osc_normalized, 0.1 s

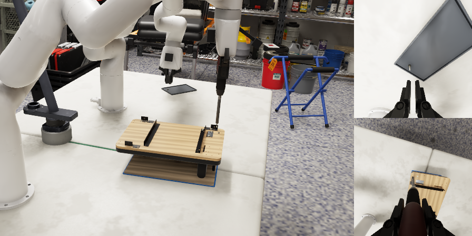R 540 74 303, 1 1 -100, 26 -97 -1, 34. L 224 618 67, -1 -26 -97, 100 -3 0, 8. Camera 670 -1010 610, -22 89 -40, 96 26 5

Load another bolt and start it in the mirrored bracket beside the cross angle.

[0.000, 0.001, 0.000, 0.000, 0.000, 0.000, 1.00, -0.001, -0.001, -0.029, 0.000, 0.000, 0.000, 0.80]
